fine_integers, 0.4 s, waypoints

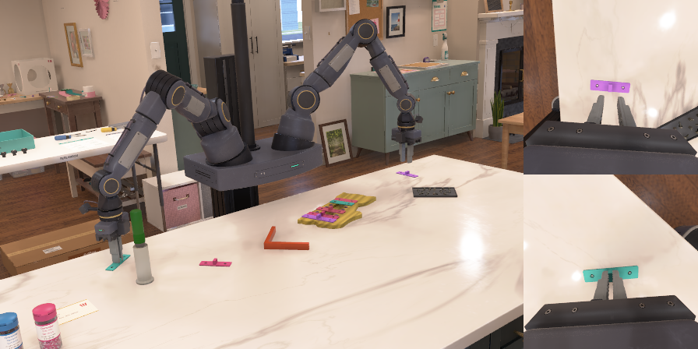R 262 -651 778, 0 0 -100, -64 77 1, 7. L 265 541 827, 0 0 -100, 100 4 0, 24. Base. Camera 1759 -1112 1434, -80 52 -28, 56 83 -7
26228,-65109,77766,10756,-29483,-74,675,26521,54089,82692,21735,22678,3,2373,0,0,0

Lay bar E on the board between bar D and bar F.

26674,-63364,80297,10800,-29488,-15,0,26520,54095,82688,21675,22722,-93,2373,44,-26,1
